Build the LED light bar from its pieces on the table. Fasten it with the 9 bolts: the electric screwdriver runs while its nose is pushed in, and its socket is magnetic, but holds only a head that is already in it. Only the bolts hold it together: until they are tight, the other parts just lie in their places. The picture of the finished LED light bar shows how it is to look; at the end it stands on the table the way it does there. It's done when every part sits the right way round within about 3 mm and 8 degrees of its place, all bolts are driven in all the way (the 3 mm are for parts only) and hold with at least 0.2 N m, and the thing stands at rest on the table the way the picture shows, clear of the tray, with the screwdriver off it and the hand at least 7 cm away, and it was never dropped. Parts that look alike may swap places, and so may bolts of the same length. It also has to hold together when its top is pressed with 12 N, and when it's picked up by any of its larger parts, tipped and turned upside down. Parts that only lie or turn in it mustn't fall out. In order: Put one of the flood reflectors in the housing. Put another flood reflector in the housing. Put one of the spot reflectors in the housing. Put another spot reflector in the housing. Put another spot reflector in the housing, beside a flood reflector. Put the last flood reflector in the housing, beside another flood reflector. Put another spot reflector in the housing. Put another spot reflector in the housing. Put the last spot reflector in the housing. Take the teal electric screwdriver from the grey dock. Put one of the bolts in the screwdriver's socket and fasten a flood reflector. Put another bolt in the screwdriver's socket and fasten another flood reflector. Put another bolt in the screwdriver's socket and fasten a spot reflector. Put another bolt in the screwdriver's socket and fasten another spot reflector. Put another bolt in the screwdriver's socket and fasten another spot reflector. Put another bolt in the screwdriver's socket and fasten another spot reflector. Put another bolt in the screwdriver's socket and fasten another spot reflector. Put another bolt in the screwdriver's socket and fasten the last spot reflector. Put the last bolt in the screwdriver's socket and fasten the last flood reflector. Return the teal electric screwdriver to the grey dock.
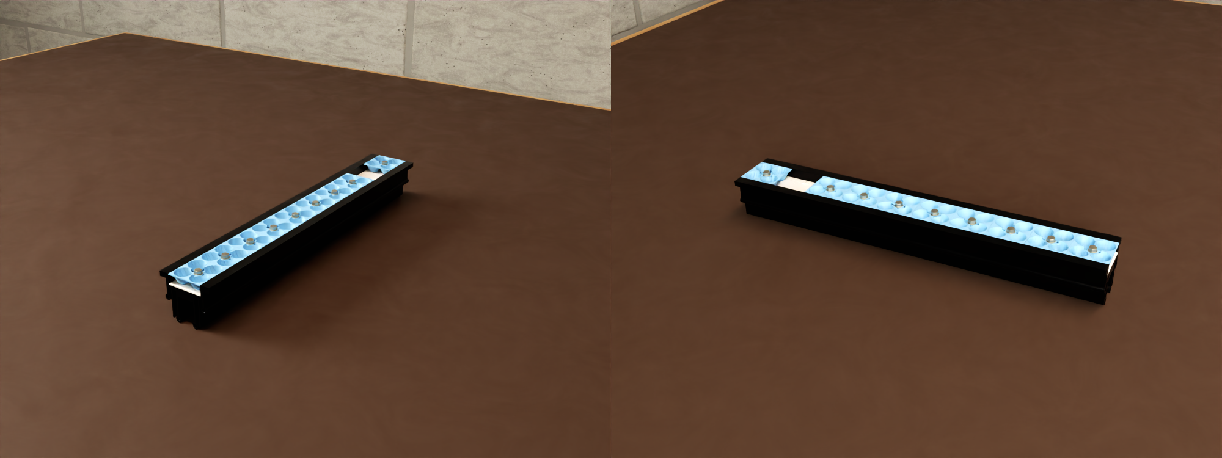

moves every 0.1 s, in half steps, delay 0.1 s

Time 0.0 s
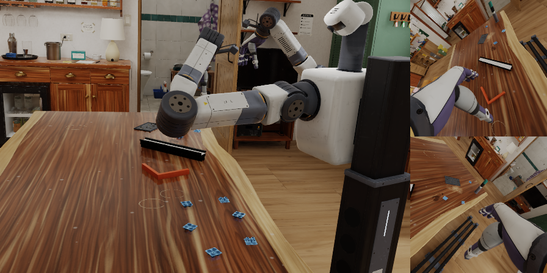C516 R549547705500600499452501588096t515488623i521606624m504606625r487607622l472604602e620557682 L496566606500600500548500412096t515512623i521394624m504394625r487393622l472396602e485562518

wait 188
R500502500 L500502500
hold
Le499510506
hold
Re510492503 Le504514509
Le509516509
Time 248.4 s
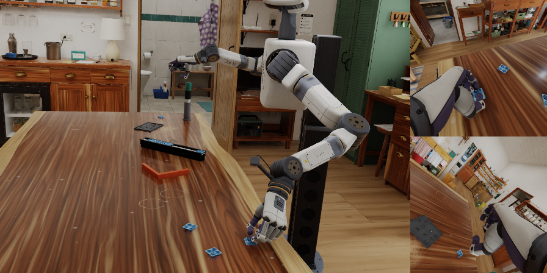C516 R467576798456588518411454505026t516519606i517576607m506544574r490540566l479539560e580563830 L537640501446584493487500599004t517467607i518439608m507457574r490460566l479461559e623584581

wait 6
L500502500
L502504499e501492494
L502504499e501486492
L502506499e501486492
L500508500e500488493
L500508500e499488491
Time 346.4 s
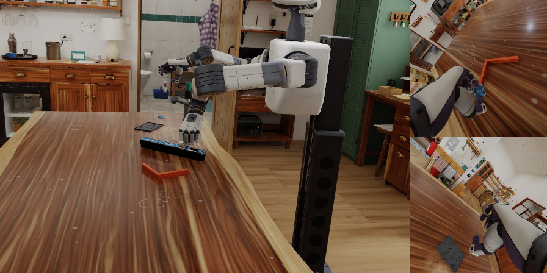C516 R458576759454588512411454493026t516519606i517576607m506544574r490540566l479539560e565564805 L488623639500600500532500595013t517473607i517434607m506455565r490458558l478459552e505549587

L485500604501518502500
L488508597500516500500
L488518590500516500500
L487530578503514500500
L490538569503512500500e501518563
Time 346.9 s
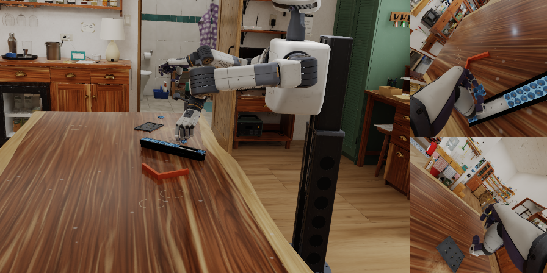C516 R458576759454588512411454493026t516519606i517576607m506544574r490540566l479539560e565562805 L484626662500600499544501590013t517473607i517434607m506455565r490458558l478459552e502553605

L493534549501510502500
L495522531e504522529
L496512515500504500500
hold
hold
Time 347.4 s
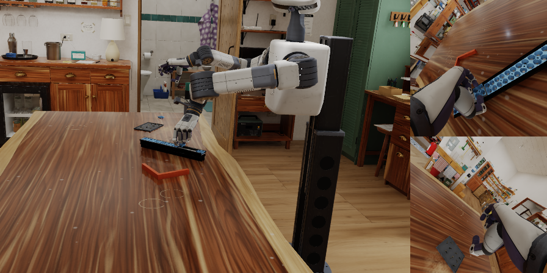C516 R458576759454588512411454493026t516519606i517576607m506544574r490540566l479539560e565563806 L483632672500600500550500587013t517473607i517434607m506455565r490458558l478459552e503558616

hold
hold
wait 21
L502502499502500503500
L504506499505498507500
L504508499505498507500
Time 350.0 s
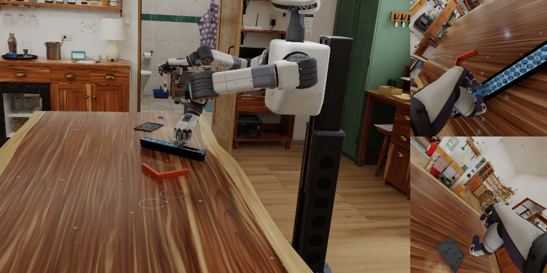C516 R458576759454588512411454493026t516519606i517576607m506544574r490540566l479539560e565563806 L483632671498600501550500587013t517473607i517434607m506455565r490458558l478459552e503558616

L502506499
L499504498
L500504500
L500506500
L500506500
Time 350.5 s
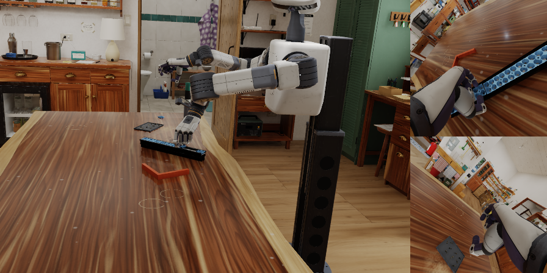C516 R458576759454588512411454493026t516519606i517576607m506544574r490540566l479539560e565563806 L483634671496600502549500587013t517473607i517434607m506455565r490458558l478459552e503560615

L498506501
L498504501
L500500500t500496499
hold
hold
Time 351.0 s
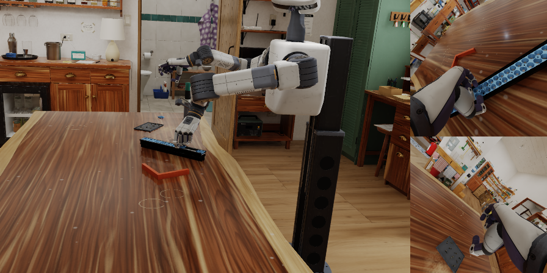C516 R458576759454588512411454493026t516519606i517576607m506544574r490540566l479539560e565563806 L483634672496600503549500587013t516472607i517434607m506455565r490458558l478459552e503560615

hold
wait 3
Lt500497499i501503499
Lt500499500i500501500
Lt500501500i500499500
Lt500502500i500498500
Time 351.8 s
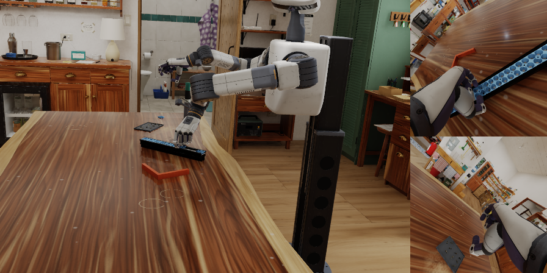C516 R458576759454588512411454493026t516519606i517576607m506544574r490540566l479539560e565563806 L483634672496600502549500587013t516473607i518434607m506455565r490458558l478459552e503560615

Li500498500
hold
Lt499504500i499496500
Lt499505501i499496500
Lt499504500
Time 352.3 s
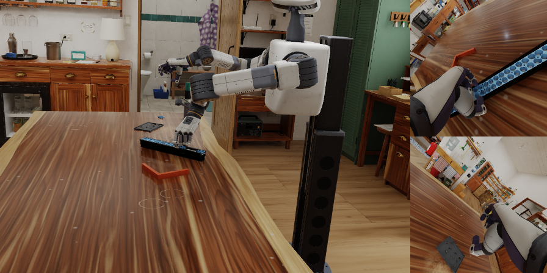C516 R458576759454588512411454493026t516519606i517576607m506544574r490540566l479539560e565563806 L483634672496600502549500587018t516476607i517431607m506455565r490458558l478459552e503560615

Lt500502500i500499500
Lt500504500i500497500m500500502r500501502l500501501
Lt501503500m500501505r500501504l500501504
Lm500500506r500501505l500501505
Lt501501500m500500505r500501505l500501505
Lt501501500i500498501m500500504r500500504l501501503
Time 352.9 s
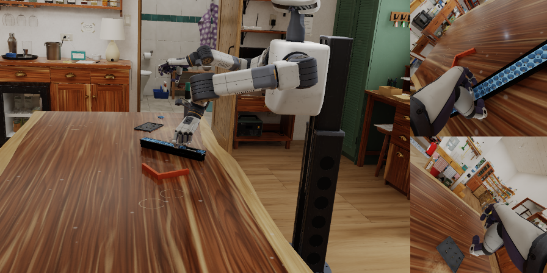C516 R458576759454588512411454493026t516519606i517576607m506544574r490540566l479539560e565563806 L483634671496600502549500587025t516481607i517426607m506456569r490459562l478460556e503560615

Lm500501503r500500503l501501502
Li499498500
hold
Li499499500
L500498500
L500492500
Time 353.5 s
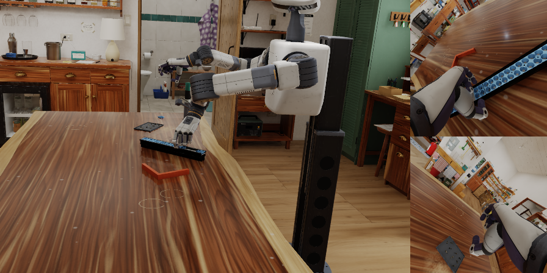C516 R458576759454588512411454493026t516519606i517576607m506544574r490540566l479539560e565563806 L483634672496600502549500587026t517482606i516424607m506457574r490460566l479461559e503560615

L500486500
L500480500
L500474500
L500470500
L498478501
